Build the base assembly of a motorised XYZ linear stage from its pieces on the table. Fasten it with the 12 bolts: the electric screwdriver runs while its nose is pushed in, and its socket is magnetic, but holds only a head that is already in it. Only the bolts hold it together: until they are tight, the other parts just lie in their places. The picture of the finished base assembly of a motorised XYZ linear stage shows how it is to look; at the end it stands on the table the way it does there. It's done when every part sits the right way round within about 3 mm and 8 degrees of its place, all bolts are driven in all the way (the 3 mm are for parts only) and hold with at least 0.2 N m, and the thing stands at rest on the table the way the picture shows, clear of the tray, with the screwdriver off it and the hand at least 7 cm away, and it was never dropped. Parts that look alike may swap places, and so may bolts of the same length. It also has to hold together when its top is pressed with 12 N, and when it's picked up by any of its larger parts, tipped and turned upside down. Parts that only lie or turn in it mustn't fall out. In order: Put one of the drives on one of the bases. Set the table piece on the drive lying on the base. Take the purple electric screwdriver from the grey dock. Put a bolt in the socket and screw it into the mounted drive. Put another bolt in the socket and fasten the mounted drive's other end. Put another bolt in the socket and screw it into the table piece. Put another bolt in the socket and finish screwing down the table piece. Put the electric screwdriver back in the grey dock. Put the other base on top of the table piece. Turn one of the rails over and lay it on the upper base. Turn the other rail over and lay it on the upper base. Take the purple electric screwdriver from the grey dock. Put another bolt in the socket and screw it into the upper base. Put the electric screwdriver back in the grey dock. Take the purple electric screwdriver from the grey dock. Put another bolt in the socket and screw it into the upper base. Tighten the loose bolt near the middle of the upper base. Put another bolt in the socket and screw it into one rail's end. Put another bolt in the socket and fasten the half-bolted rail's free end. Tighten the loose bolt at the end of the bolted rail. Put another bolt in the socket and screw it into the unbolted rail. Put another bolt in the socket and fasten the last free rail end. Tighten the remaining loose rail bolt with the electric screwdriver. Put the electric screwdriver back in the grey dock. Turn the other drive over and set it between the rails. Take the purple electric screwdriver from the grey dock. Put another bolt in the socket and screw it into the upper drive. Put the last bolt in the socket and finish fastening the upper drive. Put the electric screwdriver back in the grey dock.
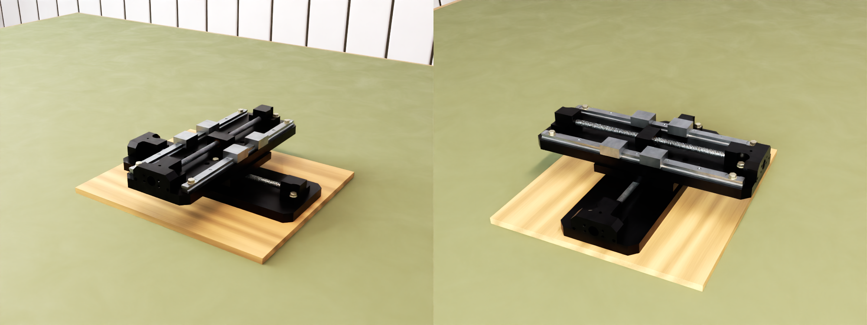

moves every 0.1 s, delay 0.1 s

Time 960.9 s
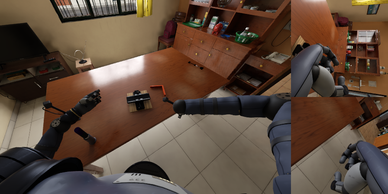C550 R561647334512599490567499574011t518528606i518565607m506544574r490540566l479539559e602562295 L436593337583458536515455412016t517475606i517432608m506457574r490460566l479461559e394611214 E509550

L498500499500499500500 B500501581
R500500500e499497502 L501500501 B499501578
R504500498500501500500 L504500502500501500500e499502503 B499501575
R505499496 L505499501 B499502572
R506499496500501500500 L506499502500501500500 B499502566
